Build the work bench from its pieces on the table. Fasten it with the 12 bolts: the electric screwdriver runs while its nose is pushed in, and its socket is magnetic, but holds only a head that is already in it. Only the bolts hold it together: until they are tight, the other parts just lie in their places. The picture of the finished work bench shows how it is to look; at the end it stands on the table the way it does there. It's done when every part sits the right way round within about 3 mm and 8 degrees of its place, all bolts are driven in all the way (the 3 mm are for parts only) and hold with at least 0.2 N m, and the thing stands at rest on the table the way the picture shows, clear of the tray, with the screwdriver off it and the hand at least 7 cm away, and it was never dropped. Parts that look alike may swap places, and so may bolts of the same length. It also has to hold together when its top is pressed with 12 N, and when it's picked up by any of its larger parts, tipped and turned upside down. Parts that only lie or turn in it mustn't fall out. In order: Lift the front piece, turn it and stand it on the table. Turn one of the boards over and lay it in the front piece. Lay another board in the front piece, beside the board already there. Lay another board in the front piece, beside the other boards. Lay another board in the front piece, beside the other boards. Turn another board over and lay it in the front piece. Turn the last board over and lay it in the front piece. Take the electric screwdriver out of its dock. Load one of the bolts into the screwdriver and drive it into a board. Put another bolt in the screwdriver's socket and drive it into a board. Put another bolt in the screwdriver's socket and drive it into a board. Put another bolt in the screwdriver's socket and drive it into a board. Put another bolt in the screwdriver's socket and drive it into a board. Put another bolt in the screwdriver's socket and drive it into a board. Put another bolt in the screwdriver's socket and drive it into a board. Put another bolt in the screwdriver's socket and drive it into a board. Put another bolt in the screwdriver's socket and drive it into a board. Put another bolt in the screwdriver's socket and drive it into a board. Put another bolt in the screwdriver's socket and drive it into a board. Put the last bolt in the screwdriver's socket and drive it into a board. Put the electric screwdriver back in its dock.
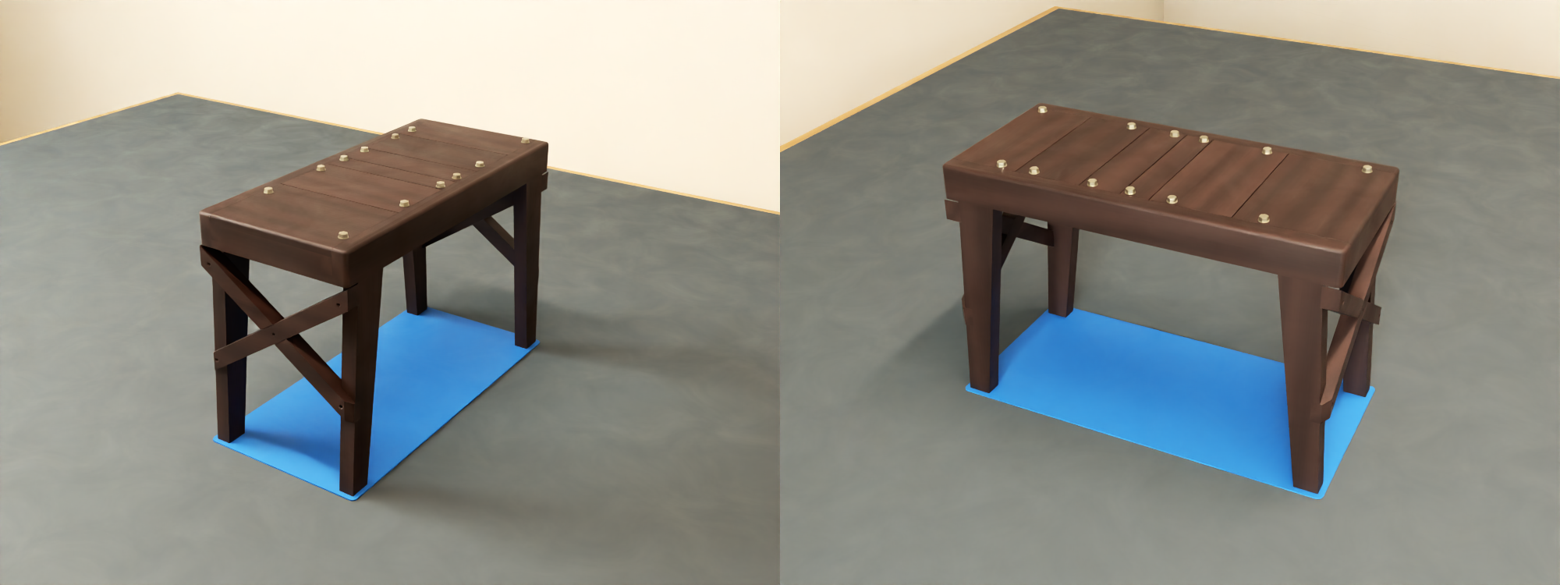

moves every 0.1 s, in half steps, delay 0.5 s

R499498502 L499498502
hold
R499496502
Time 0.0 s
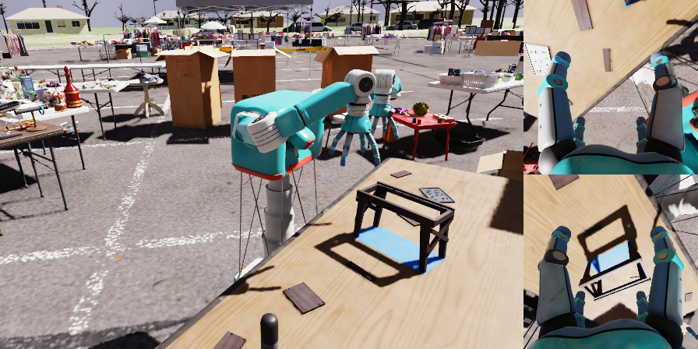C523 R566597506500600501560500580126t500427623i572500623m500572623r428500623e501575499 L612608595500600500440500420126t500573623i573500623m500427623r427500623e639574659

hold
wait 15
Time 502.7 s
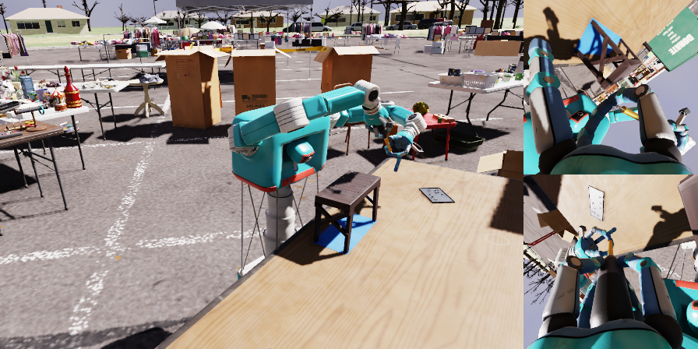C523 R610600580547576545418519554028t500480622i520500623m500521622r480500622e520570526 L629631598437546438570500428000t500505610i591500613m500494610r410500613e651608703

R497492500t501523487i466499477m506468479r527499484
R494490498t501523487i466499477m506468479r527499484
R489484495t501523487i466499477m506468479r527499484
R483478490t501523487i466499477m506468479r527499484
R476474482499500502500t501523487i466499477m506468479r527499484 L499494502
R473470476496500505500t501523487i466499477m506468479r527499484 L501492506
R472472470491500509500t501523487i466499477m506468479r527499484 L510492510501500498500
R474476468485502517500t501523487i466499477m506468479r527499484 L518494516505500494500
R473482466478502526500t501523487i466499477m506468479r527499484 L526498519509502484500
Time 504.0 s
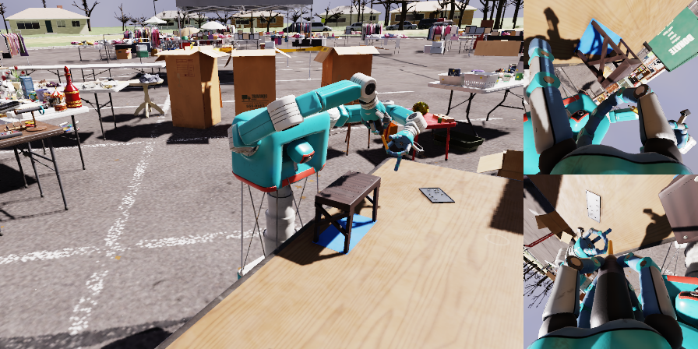C523 R603593573543580541417517554028t500480622i520500623m500521622r480500622e515566525 L631631599437548439570500428000t500505610i591500613m500494610r410500613e650606703

R464506434472508532500t501523486i466499476m506468479r527499484 L557548514534512450500t500505501i505500495m500496501
R466510438478506524500t501523486i466499476m506468478r527499484 L558550515534514453500t500505501m500496501
R472516447487506515500t501523486i466499476m506468478r527499483 L558552515531514458500t500503500r497500497
R478518462491504509500t501523487i466499476m506468479r527499484 L560556516527514463500t500502500m500497500r497500497
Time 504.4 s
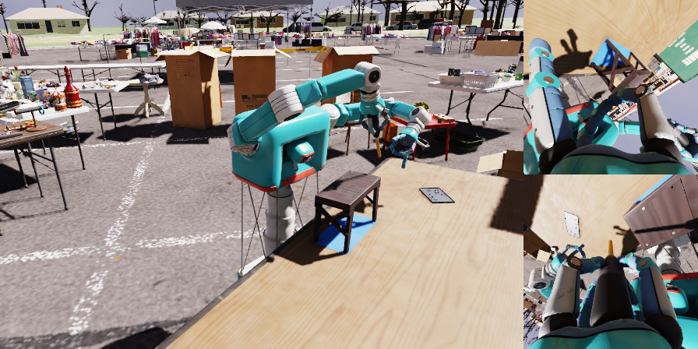C523 R597593563522595521416508553028t500480622i520500623m500521622r480500622e519560533 L639635604447568449567497426000t500505610i591500613m500494610r408500612e651602701

R484516478t501523487i466499476m506468479r527499484 L560556516524516468500i500500501r497500497
R491512491t501523487i466499476m506468479r528499484 L559556518519516474500t500501500r498500498
R496508499499500502500t501523487i466499476m506468479r528499484 L560556519515516479500t500501500i500500501
R499502502t501523487i466499476m506468479r528499484 L562558520513516482500
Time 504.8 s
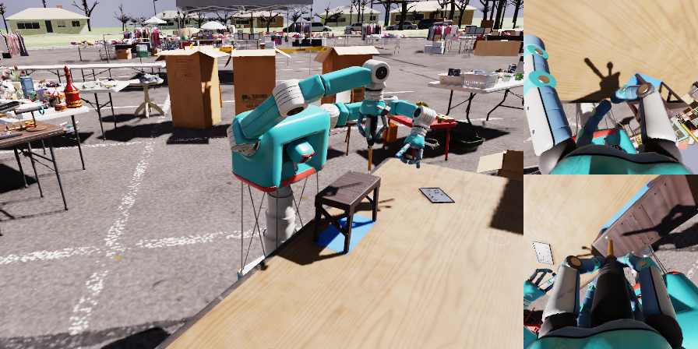C523 R590596548502600502418501557028t500480622i520500623m500521622r480500622e519559534 L653647608472592474557494418006t500510611i595500609m500490611r406500611e653601692

Rt501523487i466499476m506468479r528499484 L560556519509516487500r498500498
R499496502t501523486i466499476m506468478r528499483 L553550519506514492500
R498496503t501524486i466499476m506468478r528499483 L545540516503512492500i501500499r498500498
Rt501523486i466499476m506468478r528499483 L533530512502508494500r498500498
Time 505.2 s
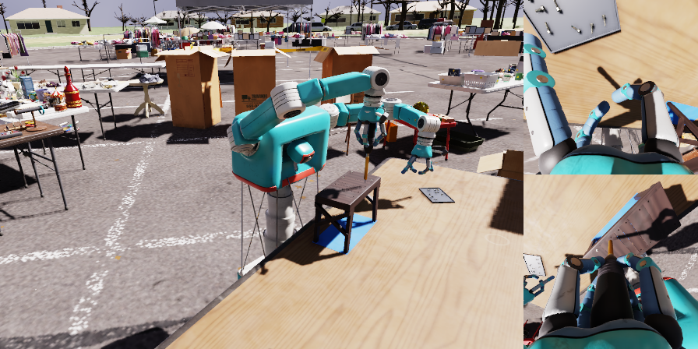C523 R587600544499600499419500558028t500480622i520500623m500521622r480500622e518560532 L667660612491599492546497412010t500512611i596500609m500488611r407500611e654604686

Rt501523486i466499476m506468478r528499483 L521518508501506498500
Rt501523486i466499476m506468478r528499483 L512508504r498500498
Rt501523486i466499476m506468478r528499483 Lr498500498
Rt501523486i466499476m506468478r528499483 L499498502
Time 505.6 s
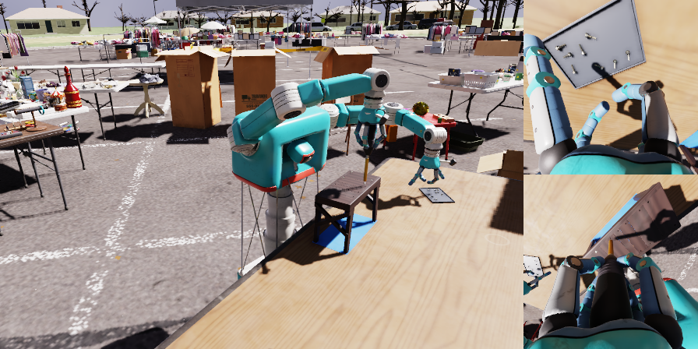C523 R588601544499600499418499558028t500480622i520500623m500521622r480500622e518560532 L679672616498600499536500407010t500512611i595500609m500488611r408500612e654609683

Rt501523486i466499476m506468478r528499483
Rt501523486i466499476m506468478r528499483 Lr496500497
Rt501523486i466499476m506468478r528499483
Rt501523486i466499476m506468478r528499483
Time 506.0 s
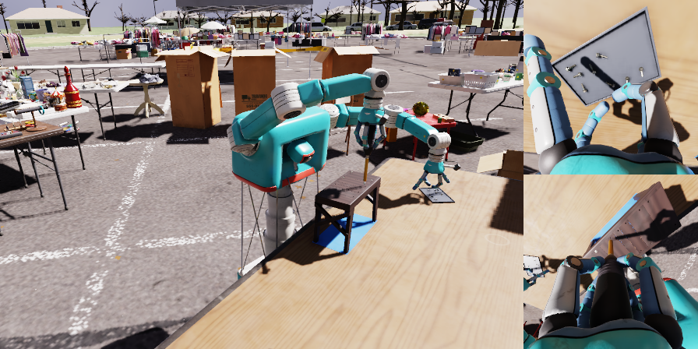C523 R588601544499600499419499558028t500480622i520500623m500521622r480500622e518560532 L684676617499600500532500405010t500512611i595500610m500488611r409500613e654611682

Rt501523486i466499476m506468478r528499483 Lr497500497
Rt501523486i466499476m506468478r528499483 Lr497500497
Rt501523487i466499476m506468479r528499483 Lr497500497
Rt501523487i466499476m505468479r528499483
Rt501523486i466499476m505468478r528499483 Lr497500497
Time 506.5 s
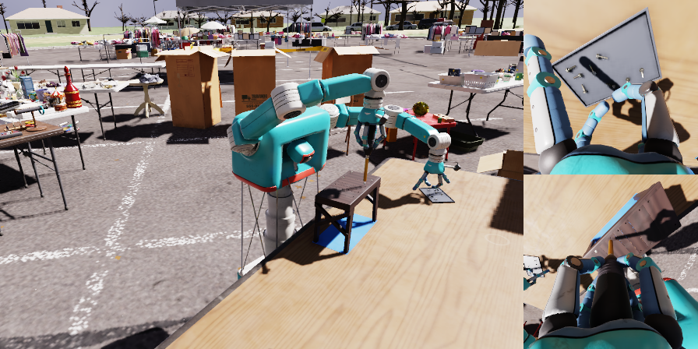C523 R588601544499600499419499558028t500480622i520500623m500521622r480500622e518560532 L684676617500600500532500405010t500512611i595500610m500488611r407500612e654611683

R498496499t501523486i466499476m505468478r528499483 Lr497500497
R498498496501500498500t501523486i466499476m505468478r528499483
R499500494t501523487i466499476m505468479r528499483
R500502497501500498500t501523487i466499476m505468479r528499483 Lr495500495
R499502502t501523486i466499476m505468478r528499482
R498502503t501523486i466499476m505468478r528499482
R498502503t501523486i466499476m505468478r528499482 Lr497500497
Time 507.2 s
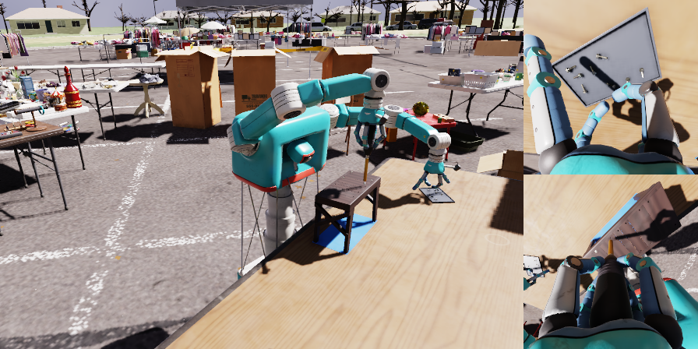C523 R588601543499600499418499558028t500480622i520500623m500521622r480500622e518560532 L684676617500600500532500405010t500512611i595500610m500488611r408500612e654611683

Rt501523487i467499477m505468479r528499483 Lr497500497
Rt501523487i467499478m505468479r528499483
Rt501523487i467499478m505468479r528499483
Rt501523487i467499478m505468479r528499483
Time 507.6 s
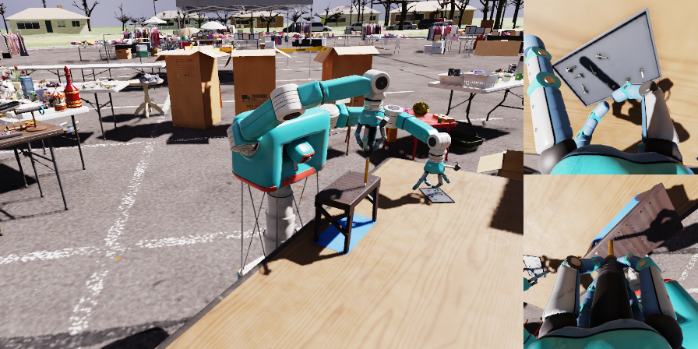C523 R588602543500600500419500558028t500480622i520500623m500521622r480500622e517561531 L684676617500600500532500405010t500512611i595500610m500488611r407500611e654611683

Rt501523487i467499478m505468479r528499483
R499498502t501523487i467499478m505468479r528499483
R499492502t501523487i467499478m505468479r528499483
Rt501523487i467499477m505468479r528499483
R499494502t501523487i466499477m505468479r528499483
R497498500t501523487i467499477m505468479r528499483
R497502500t501523486i467499477m505468478r528499483
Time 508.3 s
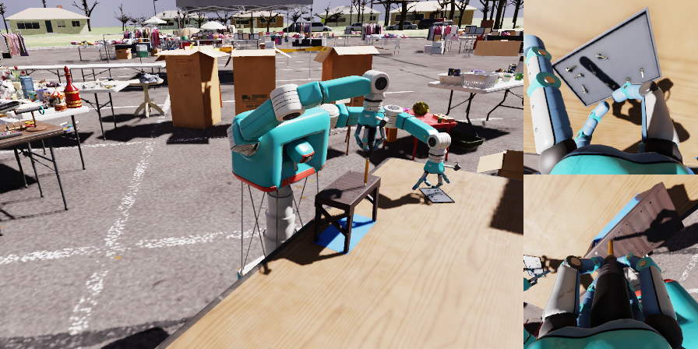C523 R588602543500600500419500558028t500480622i520500623m500521622r480500622e517561531 L684676617500600500532500405010t500512611i595500610m500488611r407500612e654611683

Rt501523487i467499478m505468479r528499483
Rt501523487i467499478m505468479r528499483
R499502502t501523487i467499477m505468479r528499483
Rt501523487i467499477m505468479r528499483
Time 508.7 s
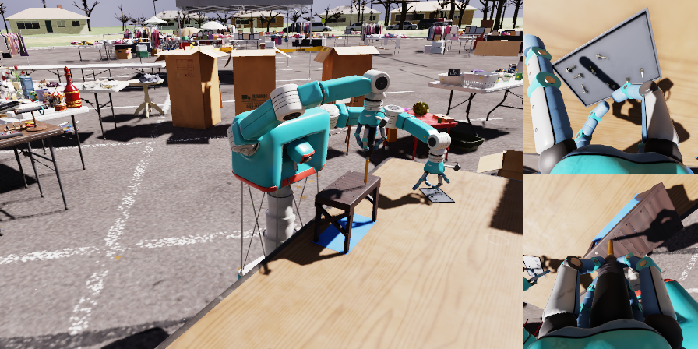C523 R588602543500600500418500558028t500480622i520500623m500521622r480500622e518561531 L684676617500600500532500405010t500512611i595500610m500488611r407500612e654611683

Rt501523487i467499478m505468479r528499483
R499498502t501523487i467499478m505468479r528499483
R499494502t501523487i467499478m505468479r528499483
R499492502t501523487i467499478m505468479r528499483
Rt501523487i467499477m505468479r528499483
R499496502t501523487i467499477m505468479r528499483
R499500502t501523487i467499477m505468479r528499483
R499502502t501523487i467499478m505468479r528499483
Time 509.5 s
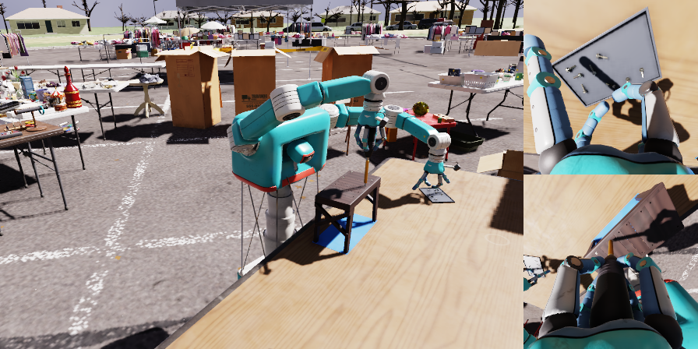C523 R588602543500600500419500558028t500480622i520500623m500521622r480500622e517561531 L684677617500600500532500405010t500512611i595500610m500488611r407500612e654611683

Rt501523487i467499478m505468479r528499483
Rt501523487i467499478m505468479r528499483
Rt501523487i467499478m505468479r528499483
Rt501523487i467499478m505468479r528499483
Rt501523487i467499478m505468479r528499483
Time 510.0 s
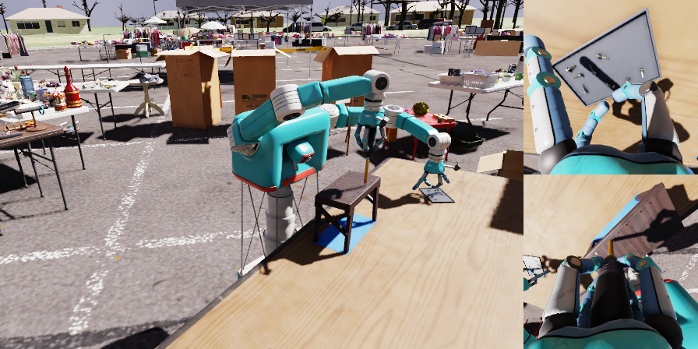C523 R588602543500600500418500558028t500480622i520500623m500521622r480500622e518561531 L684676617500600500532500405010t500512611i595500610m500488611r407500612e654611683

R497496500t501523487i467499478m505468479r528499483
R497492500t501523487i467499478m505468479r528499483
Rt501523487m505468479r528499483
R498494503t501523486i467499477m505468479r528499483
R498498503t501523486i467499477m505468479r528499483
R499502502t501523486i467499477m505468478r528499482
Rt501523487m505468479r529499483
Rt501523487i467499478m505468479r528499483
